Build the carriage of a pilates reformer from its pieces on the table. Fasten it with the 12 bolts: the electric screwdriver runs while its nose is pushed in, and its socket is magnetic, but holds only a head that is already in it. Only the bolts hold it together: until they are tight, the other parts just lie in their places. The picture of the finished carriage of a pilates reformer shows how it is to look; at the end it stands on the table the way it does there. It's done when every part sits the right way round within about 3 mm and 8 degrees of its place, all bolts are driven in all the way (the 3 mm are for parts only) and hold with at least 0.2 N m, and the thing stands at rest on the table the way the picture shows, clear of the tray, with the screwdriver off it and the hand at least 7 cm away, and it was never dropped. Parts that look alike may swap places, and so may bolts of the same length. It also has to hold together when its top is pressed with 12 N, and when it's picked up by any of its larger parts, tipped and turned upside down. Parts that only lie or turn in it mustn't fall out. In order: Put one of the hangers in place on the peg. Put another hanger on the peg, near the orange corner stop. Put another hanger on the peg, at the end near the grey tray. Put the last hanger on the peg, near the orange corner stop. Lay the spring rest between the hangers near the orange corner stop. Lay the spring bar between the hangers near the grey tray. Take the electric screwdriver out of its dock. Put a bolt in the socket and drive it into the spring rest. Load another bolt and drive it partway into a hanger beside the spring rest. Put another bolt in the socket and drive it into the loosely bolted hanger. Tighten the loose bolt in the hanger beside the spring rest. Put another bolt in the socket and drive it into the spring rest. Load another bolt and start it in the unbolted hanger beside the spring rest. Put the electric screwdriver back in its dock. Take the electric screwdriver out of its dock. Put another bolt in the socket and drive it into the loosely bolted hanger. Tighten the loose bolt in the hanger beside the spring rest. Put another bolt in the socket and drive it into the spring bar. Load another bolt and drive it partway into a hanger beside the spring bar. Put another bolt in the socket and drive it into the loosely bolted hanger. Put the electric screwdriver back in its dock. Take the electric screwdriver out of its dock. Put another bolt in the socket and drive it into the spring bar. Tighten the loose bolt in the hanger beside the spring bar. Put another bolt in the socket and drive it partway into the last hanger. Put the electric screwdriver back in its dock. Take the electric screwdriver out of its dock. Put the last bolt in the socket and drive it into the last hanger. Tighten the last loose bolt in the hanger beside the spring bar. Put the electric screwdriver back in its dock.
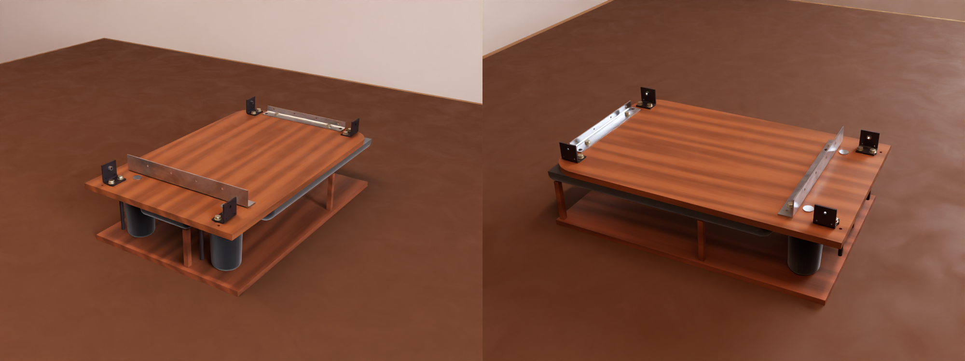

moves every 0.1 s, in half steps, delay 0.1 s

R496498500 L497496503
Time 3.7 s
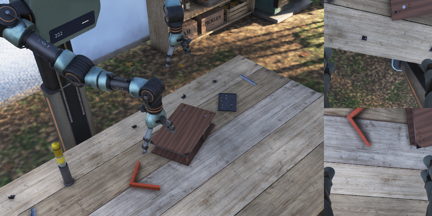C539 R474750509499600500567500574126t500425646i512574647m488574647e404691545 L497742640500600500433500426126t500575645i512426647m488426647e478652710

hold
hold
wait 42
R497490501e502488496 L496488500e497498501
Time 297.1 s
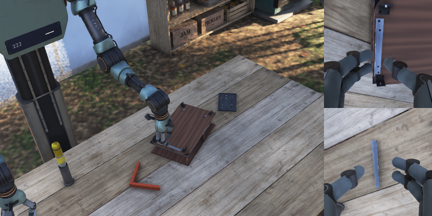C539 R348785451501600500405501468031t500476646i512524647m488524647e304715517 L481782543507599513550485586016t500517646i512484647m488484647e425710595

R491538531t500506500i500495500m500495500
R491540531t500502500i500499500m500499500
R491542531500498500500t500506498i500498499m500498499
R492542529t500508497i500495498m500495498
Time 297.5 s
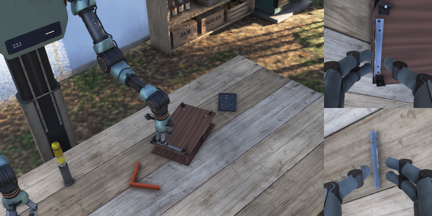C539 R347794457501600500405501468020t500482645i512519646m488519646e303717521 L481782543507599513550485586016t500517646i512484647m488484647e425710595

R490542528t500508497i500494498m500494498
R492540525497500501500i500496499m500496499
R493540523t500494502i500502501m500502501
R497534514i500503502m500503502
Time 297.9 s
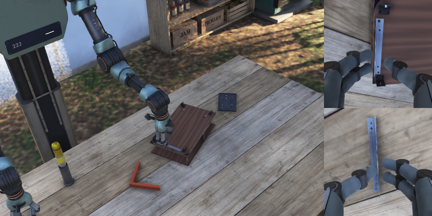C539 R345803463500600500406500467009t500488643i512514645m488514645e304718525 L481782543507599513550485586016t500517646i512484647m488484647e425710595

R498526504
R499522502t500498501
R499520502
R499510502
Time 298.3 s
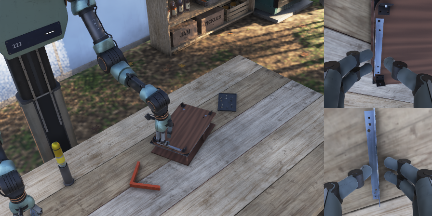C539 R345809463500600500405500467018t500482645i512517647m488517647e306718524 L481782543507599513550485586016t500517646i512484647m488484647e426710595

hold
hold
hold
hold
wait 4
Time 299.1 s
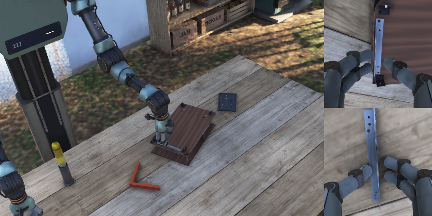C539 R345810463500600500406500467018t500482646i512517647m488517647e306718524 L481782543507599513550485586016t500517646i512484647m488484647e426710595

R499498502
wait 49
Rt500503500i500497500m500497500
Rt500505500i500495500m500495500
Rt500505500i500495500m500495500
Rt500505500i500495500m500495500
Rt500505500i500495500m500495500
Rt500505500i500495500m500495500
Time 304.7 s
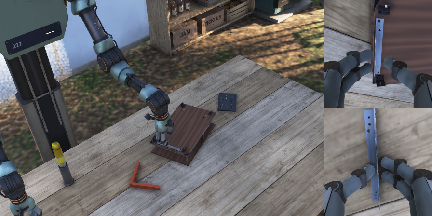C539 R345810463500600500406500467006t500488646i512511647m488511647e306718524 L481782543507599513550485586016t500517646i512484647m488484647e426710595

Rt500505500i500494500m500494500
Rt500501499i500498499m500498499
Rt500504498i500497498m500497498
Rt500507496i500495497m500495497
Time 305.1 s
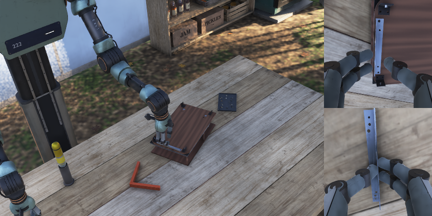C539 R345810463500600500406500467000t500491646i512507647m488507647e306718524 L481782543507599513550485586016t500517646i512484647m488484647e426710595

hold
Rt500507497
hold
hold
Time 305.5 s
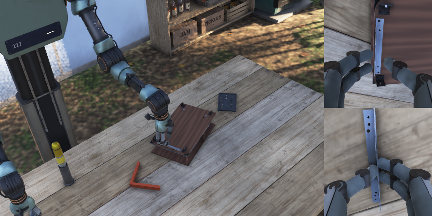C539 R345810463500600500406500467000t500493645i512507646m488507646e306718524 L481782543507599513550485586016t500517646i512484647m488484647e426710595

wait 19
R499492502
R499486502
R499482502
R499482502
R499488502
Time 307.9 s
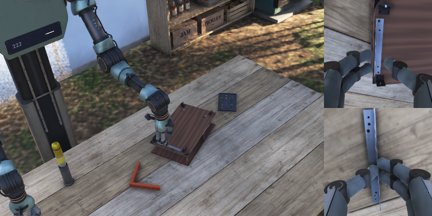C539 R345807463500600499406500467000t500493645i512507646m488507646e305718525 L481782543507599513550485586016t500517646i512484647m488484647e425710595

R499494502
hold
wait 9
R500496500
R499482491
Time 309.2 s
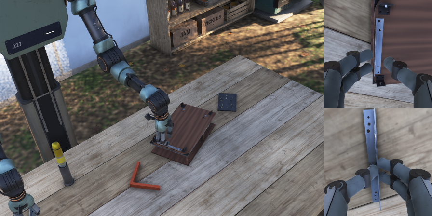C539 R345806463500600500406500467000t500493645i512507646m488507646e304718525 L481782543507599513550485586016t500517646i512484647m488484647e426710595

R498464480
R498442462
R498426447
R500420442
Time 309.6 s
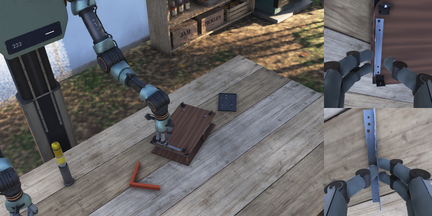C539 R345797457500600499406500467000t500493645i512507646m488507646e303716520 L481782543507599513550485586016t500517646i512484647m488484647e426710595

R498422441
R499440454
R499460467
R498480484
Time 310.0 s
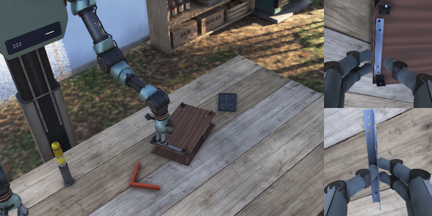C539 R345783446500600499406500467000t500493645i512507646m488507646e303713513 L481782542507599513550485586016t500517646i512484647m488484647e426710595

R499492497
hold
hold
hold
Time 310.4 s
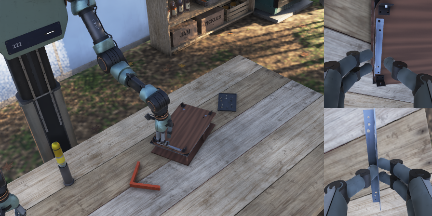C539 R345781443500600500406500467000t500493645i512507646m488507646e303712511 L481782543507599513550485586016t500517646i512484647m488484647e425710595

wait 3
B500502500
B500506500
L501498503 B500512500
B500519500
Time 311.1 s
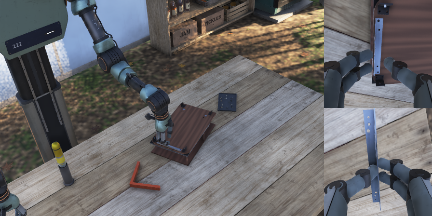C539 R345781444500600500406500467000t500493645i512507646m488507646e305712513 L482782543508599514549484585016t500517646i512484647m488484647e427710596

R504494506500500500500 B500526500
B500531500
B500535500
B500540501
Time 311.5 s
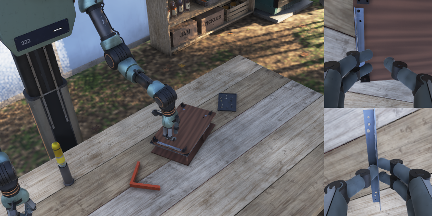C539 R355781452501600500406500467000t500493645i512507646m488507646e316712521 L492782551507599513550485586016t500517646i512484647m488484647e438710605

R497498501 B500545501
B500551500
B499554500
B499559501
